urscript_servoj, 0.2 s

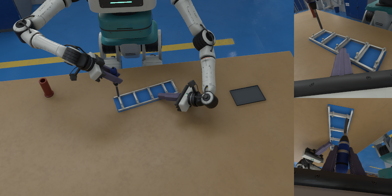R joints 82 38 -83 94 -63 70 121, 434 -25 916, -22 60 -77, -94 -34 0, 30. L joints 51 30 -52 41 -63 106 -114, 446 170 786, -44 -80 -40, -87 49 -1, 0. Torso joints 312. Base. Camera 1350 150 1920, -62 -3 -78, 1 100 -5
servoj([1.4271, 0.6623, -1.4417, 1.6450, -1.1032, 1.2265, 2.1059]) # right
rq_move(195) # right
servoj([0.8967, 0.5227, -0.8992, 0.7192, -1.1064, 1.8464, -1.9924]) # left
rq_move(255) # left
set_torso([0.312])
set_base([0.000, 0.000, 0.0000])

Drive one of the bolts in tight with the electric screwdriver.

servoj([1.4226, 0.6570, -1.4464, 1.6379, -1.1092, 1.2252, 2.1023]) # right
rq_move(255) # right
servoj([0.8948, 0.5224, -0.9040, 0.7185, -1.1153, 1.8413, -1.9920]) # left
set_base([0.000, 0.000, -0.0004])
